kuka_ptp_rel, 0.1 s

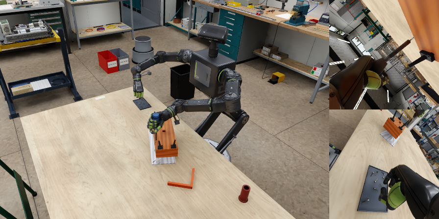R joints 27 70 -33 100 104 -64 -58, 413 -324 45, 1 3 -100, 35 94 3, 2, tips 18 35 107, 18 59 108, 6 44 74, -10 40 66, -21 39 60. L joints 98 47 -111 101 6 -60 9, 660 290 242, 69 71 -12, -69 70 16, 0, tips 15 -43 124, 17 -53 123, 6 -42 80, -10 -38 77, -22 -37 74. Torso joints 354. Base. Camera 1193 1204 1103, -45 -69 -56, -84 54 2

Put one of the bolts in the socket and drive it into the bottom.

R: GRIP(1.2)
L: PTP_REL {A1 0.10, A2 -0.13, A3 0.08, A4 0.02, A5 0.19, A6 -0.13, A7 -0.13}
